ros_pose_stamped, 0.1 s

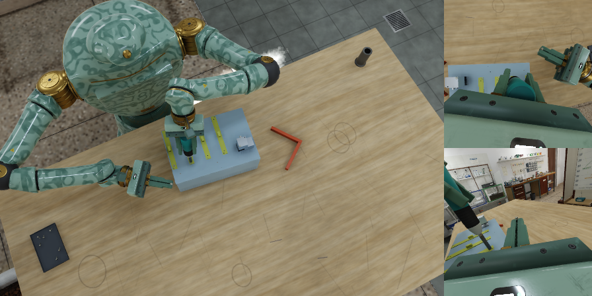R 550 -34 227, 58 82 -3, 82 -58 -1, 2. L 493 61 296, 45 -19 -87, -38 -93 1, 33. Base. Camera 864 8 1384, -29 13 -95, 43 90 0
right_pose: {position: {x: 0.5501, y: -0.0345, z: 0.2275}, orientation: {x: -0.639, y: -0.329, z: -0.616, w: 0.322}}
right_gripper: {position: 0.0018}
left_pose: {position: {x: 0.4930, y: 0.0615, z: 0.2959}, orientation: {x: 0.949, y: -0.185, z: 0.248, w: 0.054}}
left_gripper: {position: 0.0328}
base: {forward: 0.0000, left: 0.0000, turn_left: 0.000}

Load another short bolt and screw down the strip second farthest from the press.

right_pose: {position: {x: 0.5509, y: -0.0348, z: 0.2270}, orientation: {x: -0.639, y: -0.329, z: -0.616, w: 0.322}}
right_gripper: {position: 0.0000}
left_pose: {position: {x: 0.4914, y: 0.0636, z: 0.2944}, orientation: {x: 0.950, y: -0.185, z: 0.248, w: 0.054}}
left_gripper: {position: 0.0000}
base: {forward: -0.0001, left: 0.0000, turn_left: 0.000}
